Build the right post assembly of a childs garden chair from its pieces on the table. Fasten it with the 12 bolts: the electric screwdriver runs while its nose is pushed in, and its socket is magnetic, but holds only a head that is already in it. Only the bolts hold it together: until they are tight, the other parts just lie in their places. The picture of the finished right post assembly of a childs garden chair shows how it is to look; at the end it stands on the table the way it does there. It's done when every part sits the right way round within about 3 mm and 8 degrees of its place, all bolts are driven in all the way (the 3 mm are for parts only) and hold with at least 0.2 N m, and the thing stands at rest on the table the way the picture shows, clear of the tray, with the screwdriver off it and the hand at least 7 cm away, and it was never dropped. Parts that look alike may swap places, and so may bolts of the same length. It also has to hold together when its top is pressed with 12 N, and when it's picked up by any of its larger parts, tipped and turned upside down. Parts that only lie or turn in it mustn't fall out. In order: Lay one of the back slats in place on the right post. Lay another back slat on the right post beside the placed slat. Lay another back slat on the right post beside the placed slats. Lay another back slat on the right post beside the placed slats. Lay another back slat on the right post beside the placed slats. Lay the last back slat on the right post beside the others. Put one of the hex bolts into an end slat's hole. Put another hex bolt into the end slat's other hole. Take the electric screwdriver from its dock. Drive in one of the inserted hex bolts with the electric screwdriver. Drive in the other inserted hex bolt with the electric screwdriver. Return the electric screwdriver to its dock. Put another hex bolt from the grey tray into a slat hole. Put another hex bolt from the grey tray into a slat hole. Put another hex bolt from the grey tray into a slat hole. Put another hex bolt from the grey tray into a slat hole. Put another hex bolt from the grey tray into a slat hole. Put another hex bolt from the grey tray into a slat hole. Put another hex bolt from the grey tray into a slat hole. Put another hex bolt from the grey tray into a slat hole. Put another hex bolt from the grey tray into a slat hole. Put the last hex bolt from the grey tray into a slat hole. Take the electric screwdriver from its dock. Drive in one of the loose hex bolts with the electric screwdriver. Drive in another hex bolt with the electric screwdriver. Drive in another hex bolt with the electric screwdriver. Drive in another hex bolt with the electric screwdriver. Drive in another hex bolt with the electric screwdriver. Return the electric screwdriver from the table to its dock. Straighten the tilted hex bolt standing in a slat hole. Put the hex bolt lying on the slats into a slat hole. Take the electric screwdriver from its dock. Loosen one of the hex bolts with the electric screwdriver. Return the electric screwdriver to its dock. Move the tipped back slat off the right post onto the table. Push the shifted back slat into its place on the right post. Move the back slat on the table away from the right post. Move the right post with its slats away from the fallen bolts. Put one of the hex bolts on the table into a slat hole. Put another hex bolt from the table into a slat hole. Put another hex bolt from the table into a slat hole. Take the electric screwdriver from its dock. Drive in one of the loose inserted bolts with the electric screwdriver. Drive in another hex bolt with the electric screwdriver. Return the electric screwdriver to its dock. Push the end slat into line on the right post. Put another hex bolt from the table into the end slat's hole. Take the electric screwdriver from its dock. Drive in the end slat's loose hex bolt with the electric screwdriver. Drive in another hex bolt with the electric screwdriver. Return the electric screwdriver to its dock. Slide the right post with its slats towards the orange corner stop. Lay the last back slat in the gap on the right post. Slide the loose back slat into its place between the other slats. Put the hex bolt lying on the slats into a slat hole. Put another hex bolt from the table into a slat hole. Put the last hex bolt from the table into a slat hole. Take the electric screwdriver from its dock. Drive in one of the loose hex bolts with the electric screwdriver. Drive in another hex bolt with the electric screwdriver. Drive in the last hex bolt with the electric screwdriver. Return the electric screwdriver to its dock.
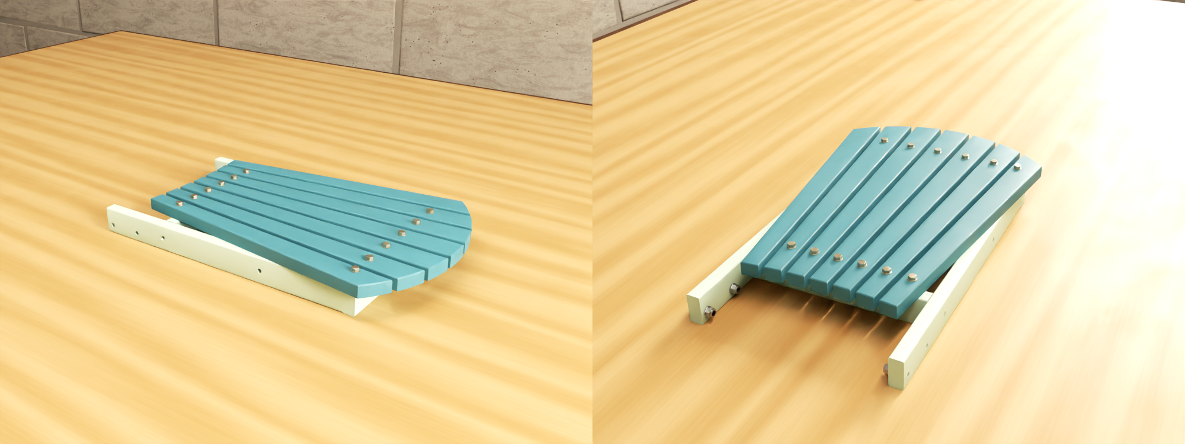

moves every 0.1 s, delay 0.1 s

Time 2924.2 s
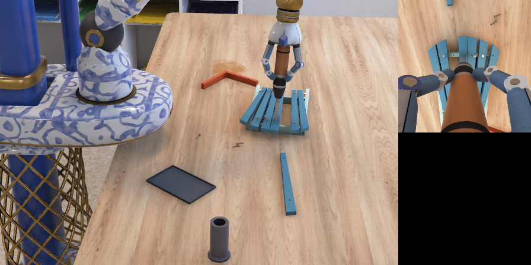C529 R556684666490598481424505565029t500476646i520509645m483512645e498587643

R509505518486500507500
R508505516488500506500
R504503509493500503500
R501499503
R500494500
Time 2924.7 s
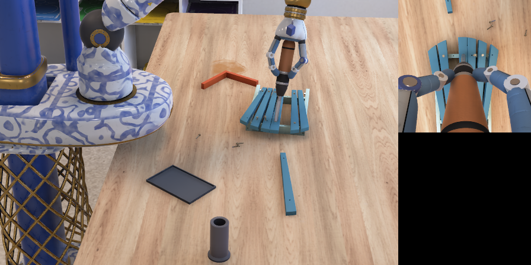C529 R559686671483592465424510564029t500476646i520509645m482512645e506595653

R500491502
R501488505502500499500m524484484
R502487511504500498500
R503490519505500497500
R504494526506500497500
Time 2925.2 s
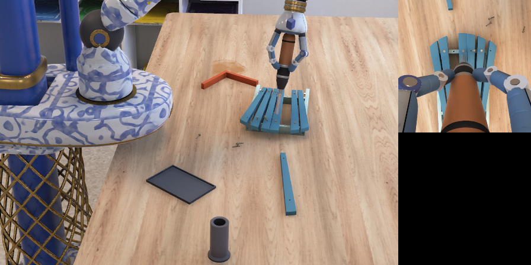C529 R559681675485594469424509564029t500476646i520509645m482512645e504594653

R505495531507500497500
R505495533507500497500
R505496535507500496500
R505496534508500496500
R505496531508500496500
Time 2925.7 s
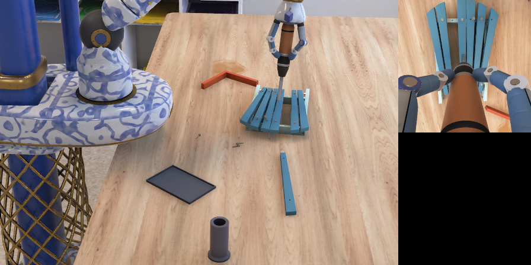C529 R561679692490598481424505565029t500476646i520509645m482512645e505594657

R505496528507500496500
R504497525506500497500
R503497522505500497500
R503497519504500498500
R502499515504500498500
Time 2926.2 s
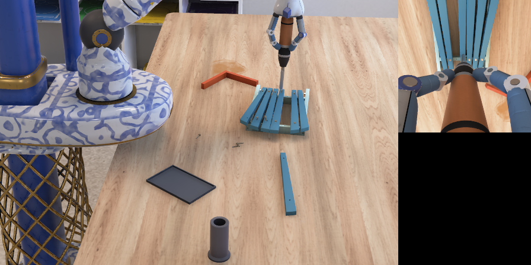C529 R563678706495600492425502566029t500476646i520509645m482513645e505596661

R502502511
R501503507502500499500
hold
R500499501
R499498500
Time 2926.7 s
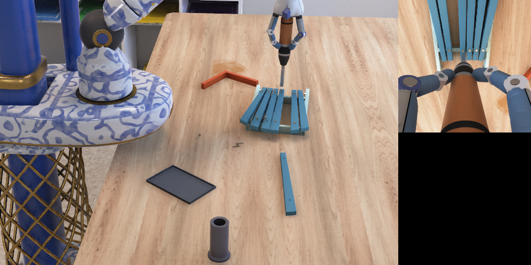C529 R563680710496600495425500566029t500476646i520509645m483513645e506597662

hold
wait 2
Ri474486484
hold
hold
Ri474487484
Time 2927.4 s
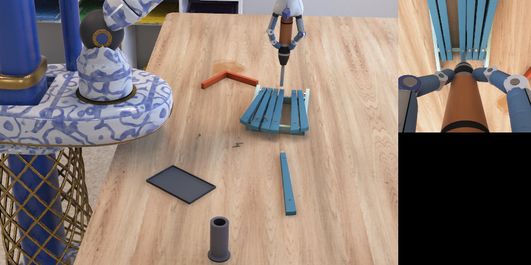C529 R563680711496600495425500566029t500476646i520509645m483513645e506597662

R500499500
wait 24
Rm524483484
hold
hold
hold
hold
hold
hold
hold
hold
hold
hold
hold
hold
hold
hold
hold
hold
hold
hold
hold
hold
hold
hold
hold
Rm524483483
hold
hold
hold
hold
hold
hold
hold
hold
hold
hold
hold
hold
hold
Rm524482483
hold
hold
hold
hold
hold
hold
hold
hold
Rt500521490
hold
hold
hold
hold
hold
hold
hold
hold
R499499497499500499500
R498501494
R498502494
R498502496500500499500
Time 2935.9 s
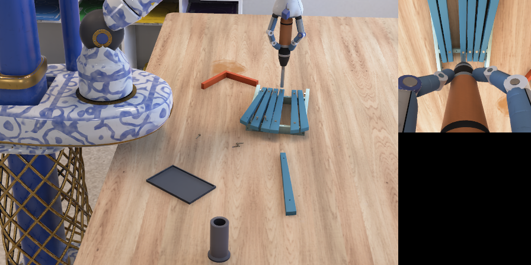C529 R563680709497600494425502566029t500476646i520509645m483512645e505596662

R499501498
hold
R500500499
R500500499
hold
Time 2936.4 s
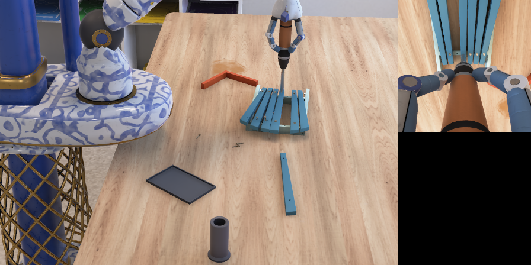C529 R563682708498600495425502566029t500476646i520509645m483512645e505596661

hold
hold
hold
hold
hold
